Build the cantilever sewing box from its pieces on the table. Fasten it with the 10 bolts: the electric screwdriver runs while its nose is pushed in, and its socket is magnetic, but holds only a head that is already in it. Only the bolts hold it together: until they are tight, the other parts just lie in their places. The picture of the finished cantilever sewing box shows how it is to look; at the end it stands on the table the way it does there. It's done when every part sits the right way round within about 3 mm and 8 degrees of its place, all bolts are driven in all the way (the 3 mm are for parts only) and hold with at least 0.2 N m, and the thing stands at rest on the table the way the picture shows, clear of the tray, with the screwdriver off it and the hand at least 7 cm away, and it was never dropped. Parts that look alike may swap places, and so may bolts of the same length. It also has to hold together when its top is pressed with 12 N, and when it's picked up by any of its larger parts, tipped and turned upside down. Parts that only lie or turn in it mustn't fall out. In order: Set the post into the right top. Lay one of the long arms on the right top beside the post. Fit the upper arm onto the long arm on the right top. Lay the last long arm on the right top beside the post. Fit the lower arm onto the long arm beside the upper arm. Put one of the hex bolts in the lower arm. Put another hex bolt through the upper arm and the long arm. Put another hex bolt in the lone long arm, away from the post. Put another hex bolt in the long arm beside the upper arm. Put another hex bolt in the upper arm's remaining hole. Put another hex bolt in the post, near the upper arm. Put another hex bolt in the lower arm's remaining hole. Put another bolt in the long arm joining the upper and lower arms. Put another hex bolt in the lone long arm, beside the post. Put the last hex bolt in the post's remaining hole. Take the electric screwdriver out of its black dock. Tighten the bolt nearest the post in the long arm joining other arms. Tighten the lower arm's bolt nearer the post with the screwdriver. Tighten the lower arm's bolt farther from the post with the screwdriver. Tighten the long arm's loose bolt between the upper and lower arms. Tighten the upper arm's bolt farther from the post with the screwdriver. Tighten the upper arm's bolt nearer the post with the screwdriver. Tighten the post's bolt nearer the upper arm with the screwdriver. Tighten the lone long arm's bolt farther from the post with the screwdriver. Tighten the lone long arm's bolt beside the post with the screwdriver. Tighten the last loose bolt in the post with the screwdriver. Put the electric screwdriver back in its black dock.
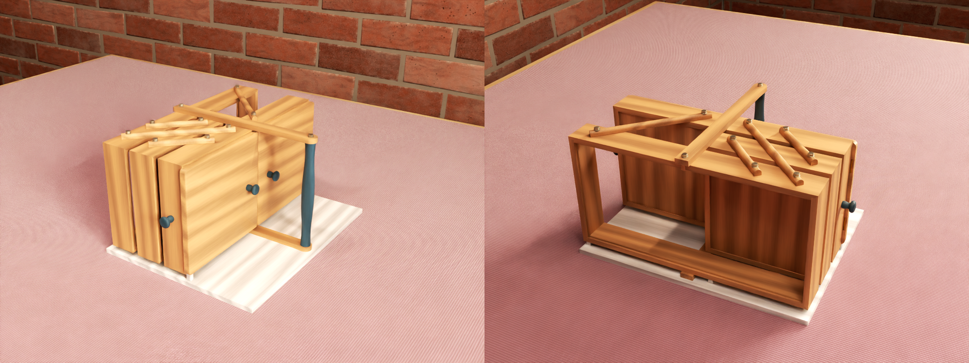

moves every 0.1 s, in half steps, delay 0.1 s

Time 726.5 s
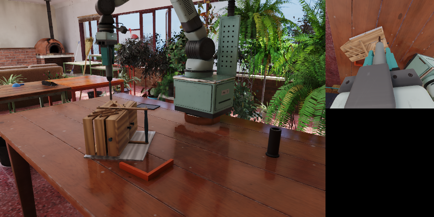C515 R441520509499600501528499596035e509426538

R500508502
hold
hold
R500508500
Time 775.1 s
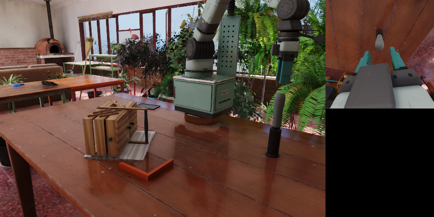C515 R603531450499600501528500596058e568431510

hold
hold
hold
hold
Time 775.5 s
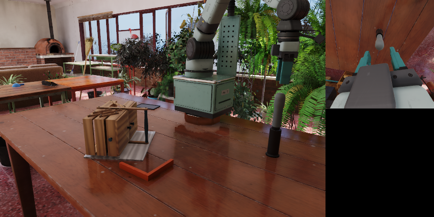C515 R603531450499600501528500596058e568431510

hold
hold
hold
hold
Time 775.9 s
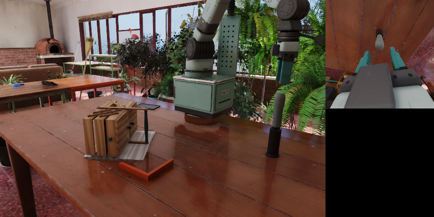C515 R603531450499600501528500596058e568431510

done
